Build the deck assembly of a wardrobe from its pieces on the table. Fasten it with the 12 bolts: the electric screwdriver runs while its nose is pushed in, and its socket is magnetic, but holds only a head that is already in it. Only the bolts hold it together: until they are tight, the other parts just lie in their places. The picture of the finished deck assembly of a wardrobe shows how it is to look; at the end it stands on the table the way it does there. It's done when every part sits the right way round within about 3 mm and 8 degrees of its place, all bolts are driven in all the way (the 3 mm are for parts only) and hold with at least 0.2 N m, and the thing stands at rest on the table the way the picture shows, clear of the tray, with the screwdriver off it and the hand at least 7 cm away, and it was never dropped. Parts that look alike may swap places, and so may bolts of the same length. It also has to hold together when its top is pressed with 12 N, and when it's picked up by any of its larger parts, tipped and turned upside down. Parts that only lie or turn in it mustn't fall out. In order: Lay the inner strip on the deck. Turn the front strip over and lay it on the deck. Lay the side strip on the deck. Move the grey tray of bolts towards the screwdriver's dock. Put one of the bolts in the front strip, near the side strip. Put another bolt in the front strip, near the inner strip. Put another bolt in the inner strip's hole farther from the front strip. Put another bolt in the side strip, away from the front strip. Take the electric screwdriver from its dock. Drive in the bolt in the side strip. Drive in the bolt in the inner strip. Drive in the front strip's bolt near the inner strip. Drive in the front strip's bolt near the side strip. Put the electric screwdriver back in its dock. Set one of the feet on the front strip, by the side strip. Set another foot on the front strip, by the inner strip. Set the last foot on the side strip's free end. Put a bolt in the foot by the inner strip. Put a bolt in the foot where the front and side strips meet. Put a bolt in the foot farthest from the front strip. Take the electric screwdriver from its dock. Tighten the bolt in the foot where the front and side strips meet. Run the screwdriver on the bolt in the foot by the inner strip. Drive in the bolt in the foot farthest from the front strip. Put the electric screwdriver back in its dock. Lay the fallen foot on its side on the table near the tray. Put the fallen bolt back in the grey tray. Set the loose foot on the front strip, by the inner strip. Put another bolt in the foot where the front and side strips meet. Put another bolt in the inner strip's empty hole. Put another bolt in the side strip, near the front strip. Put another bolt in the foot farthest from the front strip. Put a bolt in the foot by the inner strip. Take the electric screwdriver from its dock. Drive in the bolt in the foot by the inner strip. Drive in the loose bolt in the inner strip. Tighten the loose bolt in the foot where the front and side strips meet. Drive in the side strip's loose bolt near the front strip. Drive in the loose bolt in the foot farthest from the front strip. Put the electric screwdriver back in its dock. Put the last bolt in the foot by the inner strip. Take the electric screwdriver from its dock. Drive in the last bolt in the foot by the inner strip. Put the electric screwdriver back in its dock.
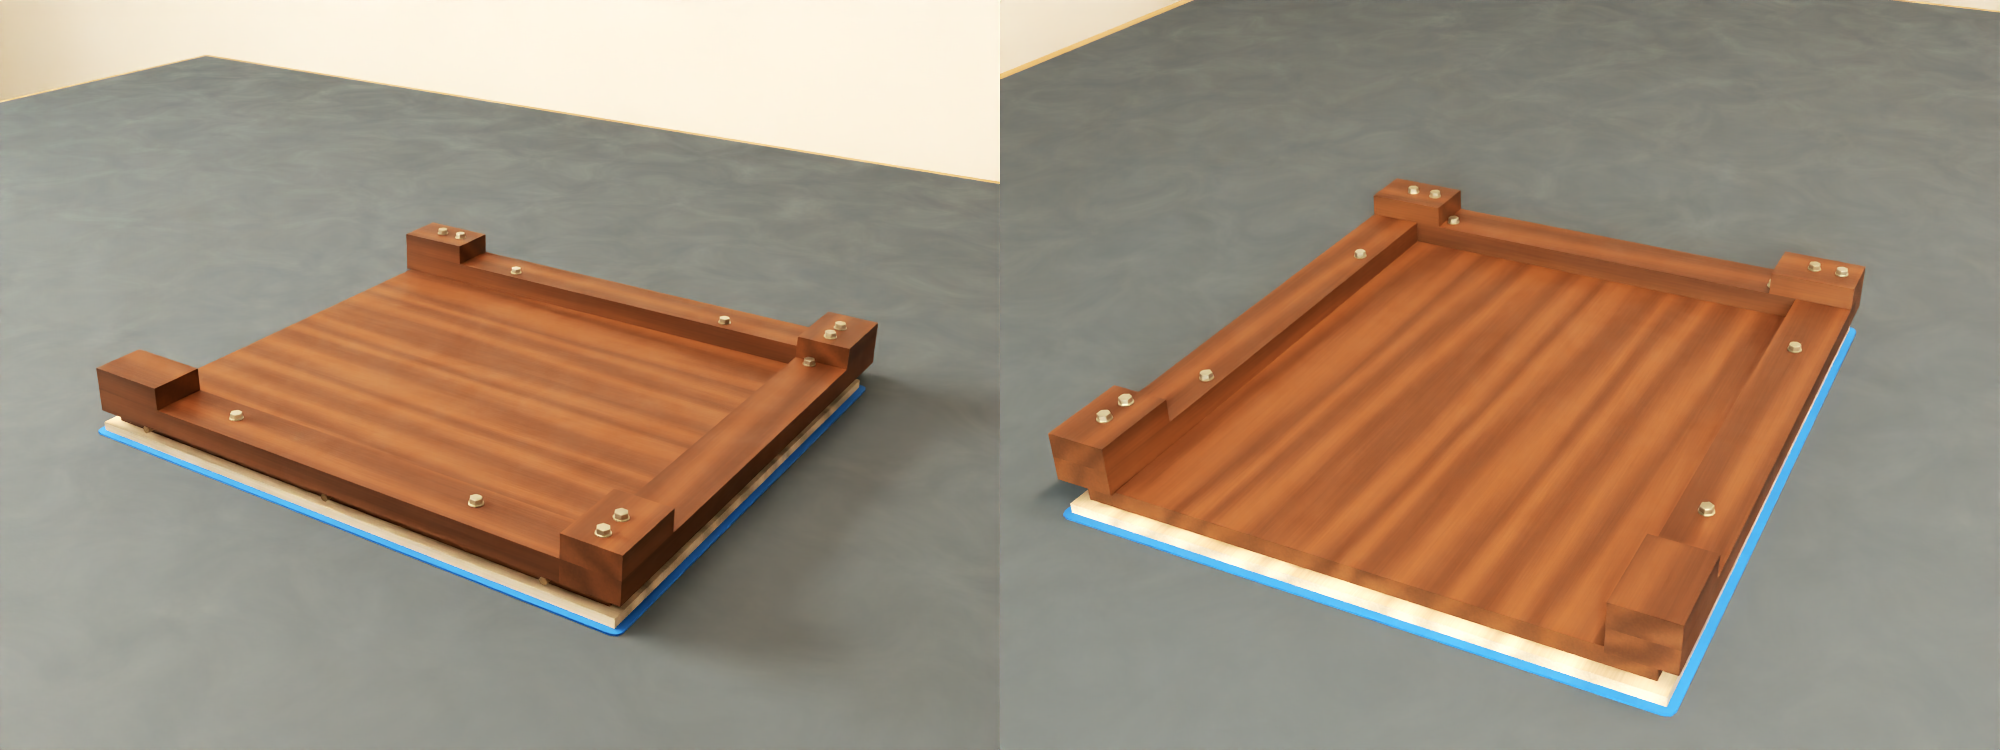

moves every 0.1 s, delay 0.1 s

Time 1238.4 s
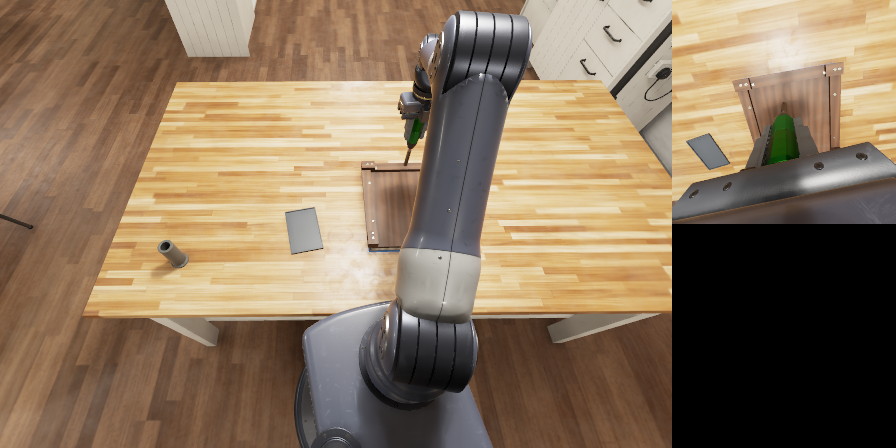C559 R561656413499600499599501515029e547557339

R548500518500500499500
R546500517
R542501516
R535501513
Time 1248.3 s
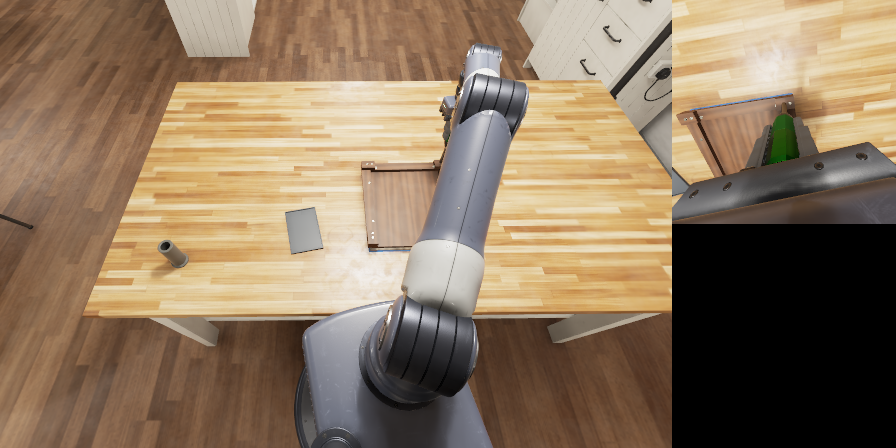C559 R591669426500600499599500516029e564585351

hold
R500506498
hold
hold
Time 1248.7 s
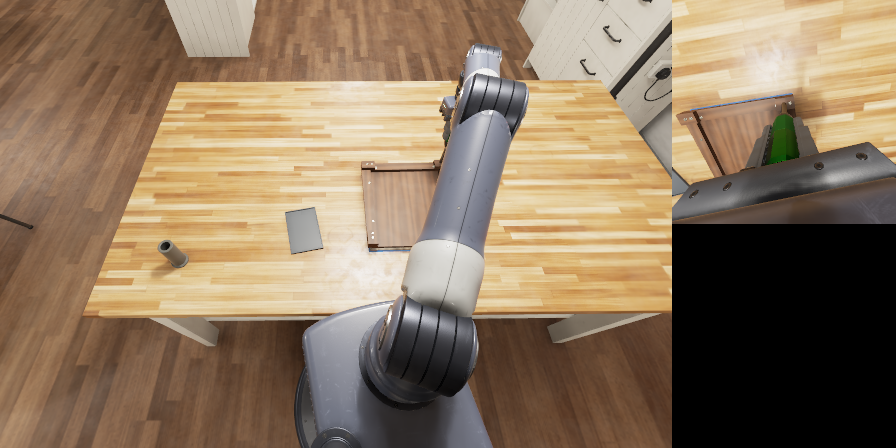C559 R591669426500600499599500516029e564584350

R500507499
hold
hold
hold
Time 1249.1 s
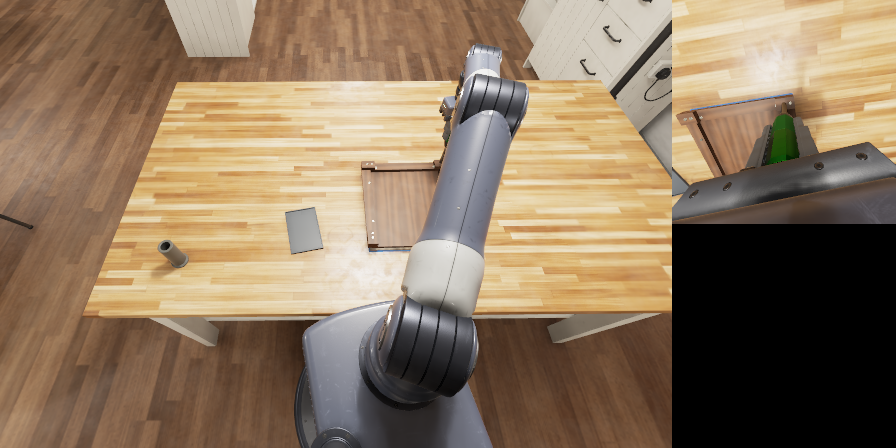C559 R591670426500600499599500516029e564585351

hold
hold
hold
hold
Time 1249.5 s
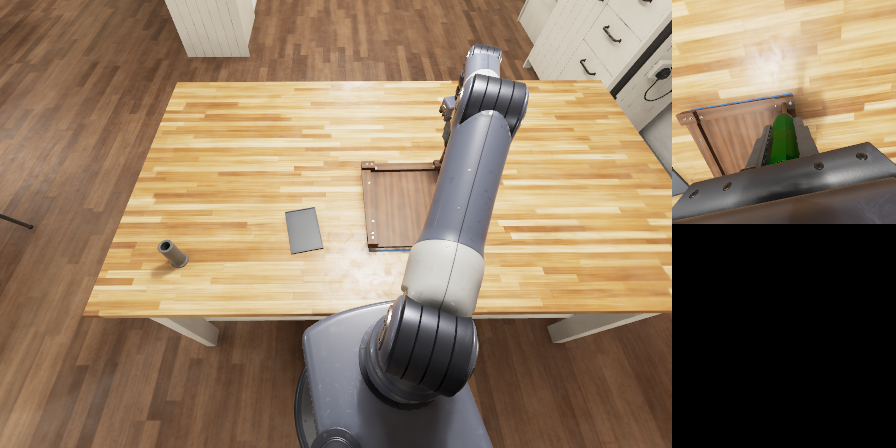C559 R591670426500600499599500516029e564585351

hold
hold
hold
R499507498
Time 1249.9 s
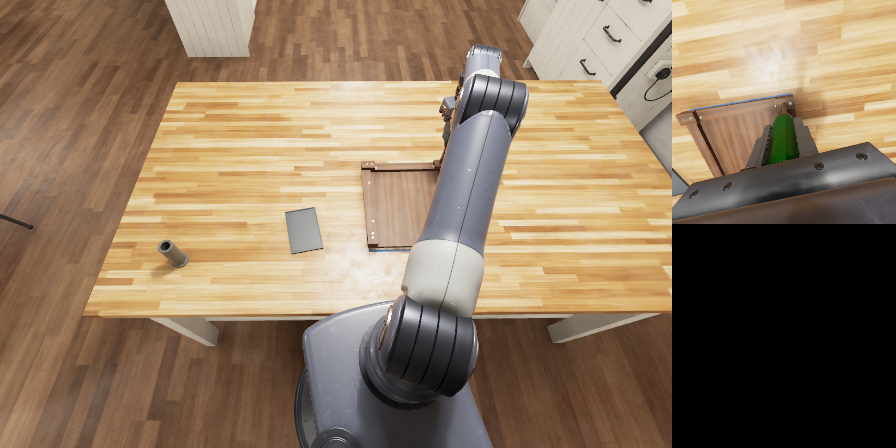C559 R591670426500600499599500516029e564585351

hold
R500506499
R500506499
hold
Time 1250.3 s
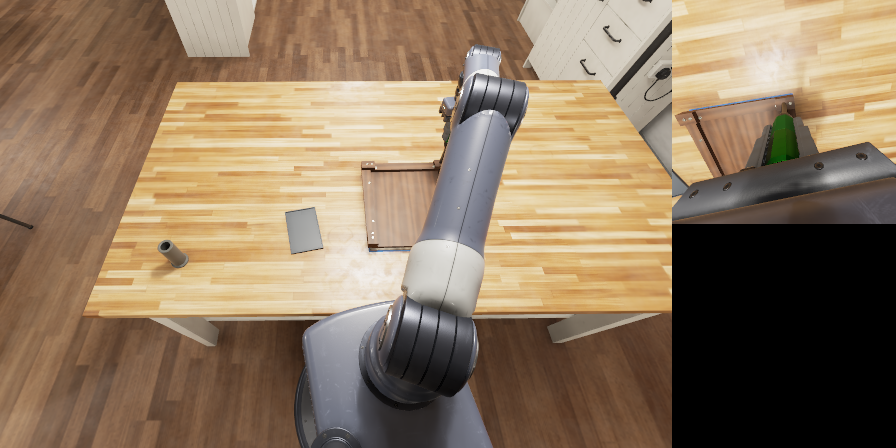C559 R591670426500600499599500516029e564585351

hold
R500507498
hold
R500506499
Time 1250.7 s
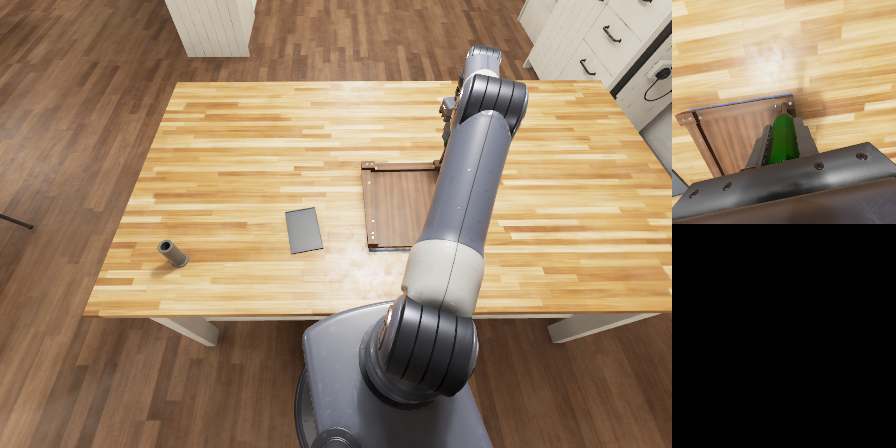C559 R591670426500600499599500516029e564585351

hold
hold
R499506498
hold
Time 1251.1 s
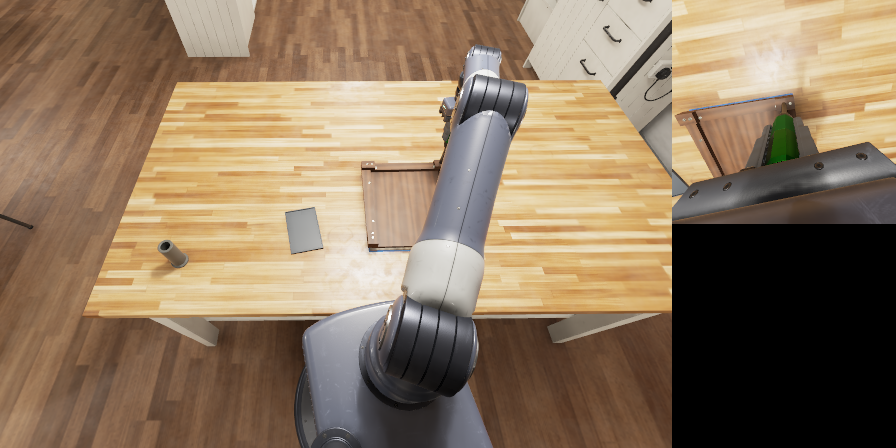C559 R591670426500600499599500516029e564585351

R500507499
hold
hold
hold
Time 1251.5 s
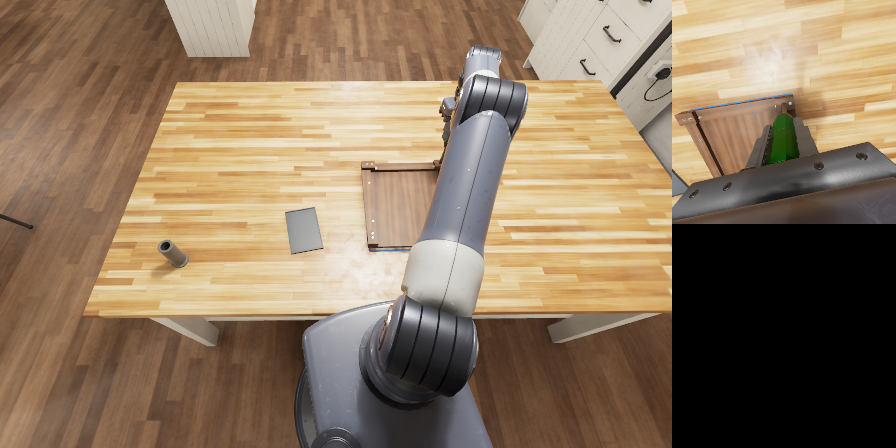C559 R591670426500600499599500516029e564585351

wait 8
R500506499
R500503499
R500499499
R500494499
R496491497
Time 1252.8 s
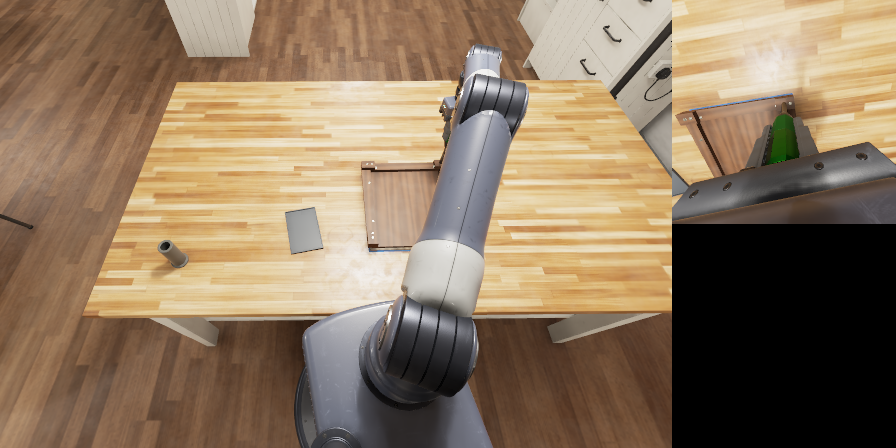C559 R591669426500600499599500516029e564584350

R488487494
R476486489
R465492484
R457495480
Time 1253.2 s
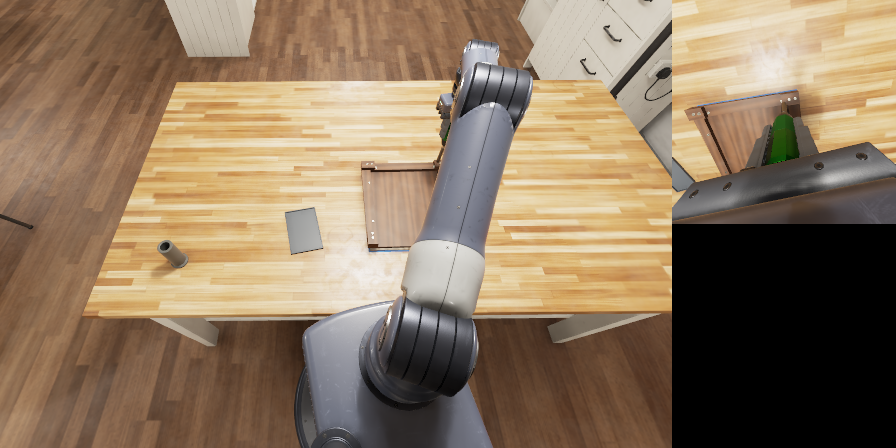C559 R584666422500600499599500515029e559574347

R453493478
R451492479
R451493479
R450494478
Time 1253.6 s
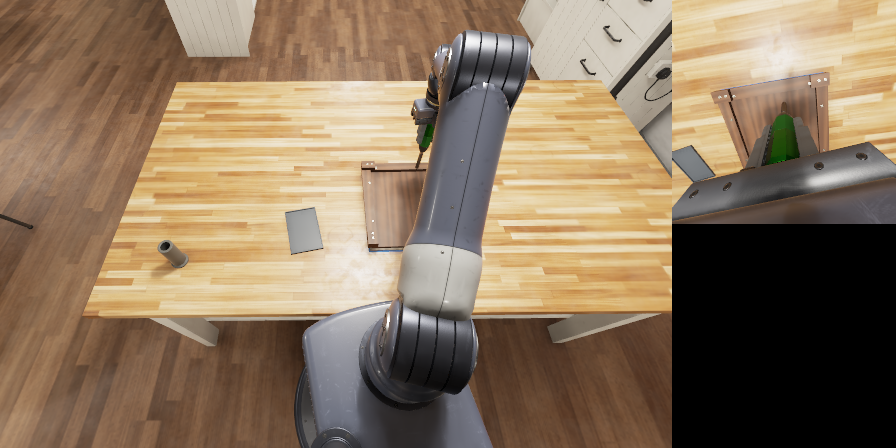C559 R563664414500600499599500515029e548561341

R453494478
R452494478
R449494479
R448494479
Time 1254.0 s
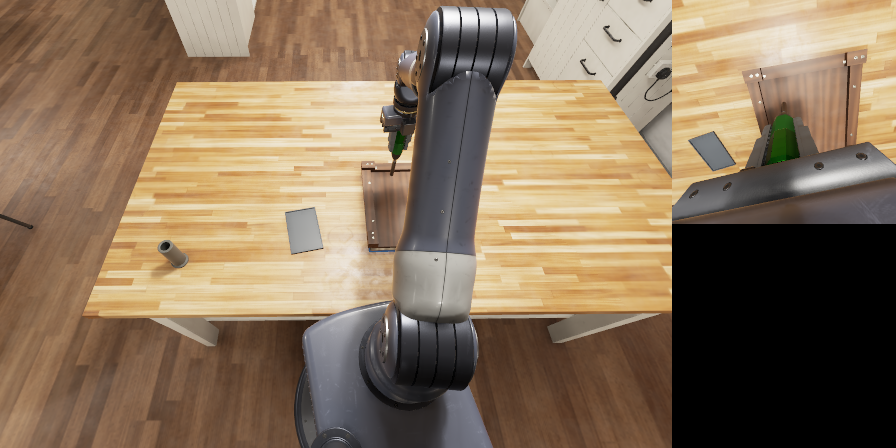C559 R545662406500600499599500515029e540554337

R451494478
R454494479
R453495481
R452496481500500501500
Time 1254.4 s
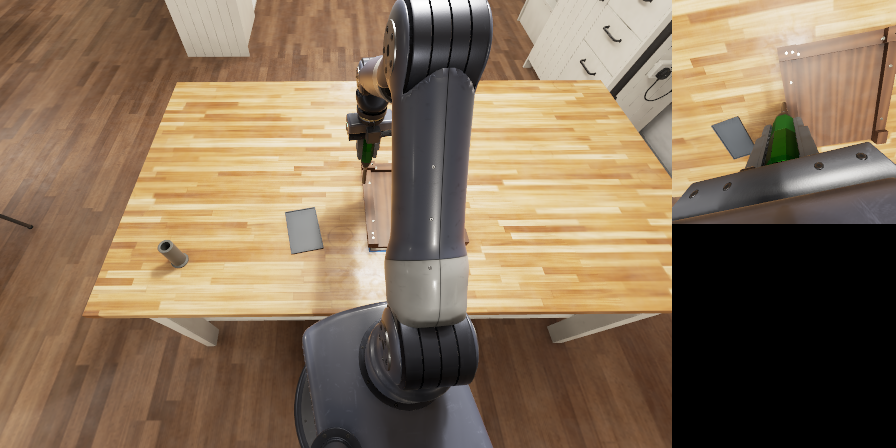C559 R523660397501600499599500515029e529549331

R450496481
R451497480
R451497477
R454495476
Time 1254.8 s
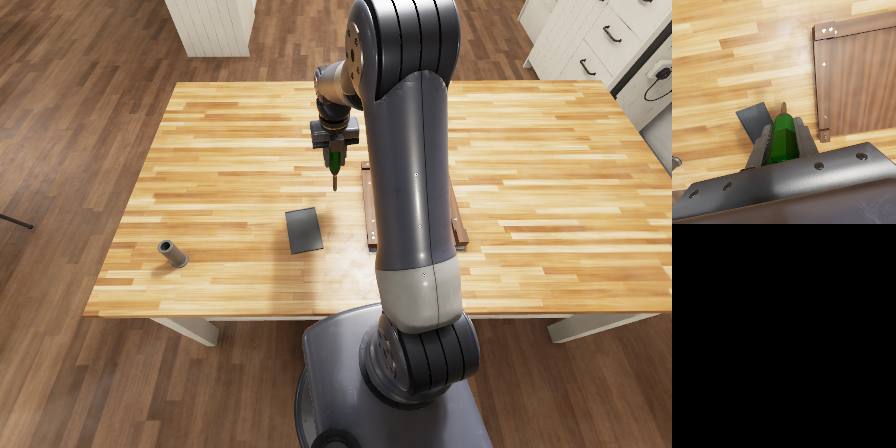C559 R498659387500600499599500515029e517546325

R455493477
R454494478
R453495479
R454496479
